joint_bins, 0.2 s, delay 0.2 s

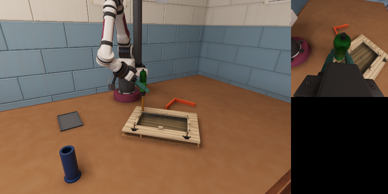R joints 38 28 122 -119 -83 48, 257 -26 150, -3 74 -67, 100 4 0, 31. Camera 873 -397 426, -78 48 -40, 52 86 2

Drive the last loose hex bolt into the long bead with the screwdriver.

125 130 124 127 125 137 0
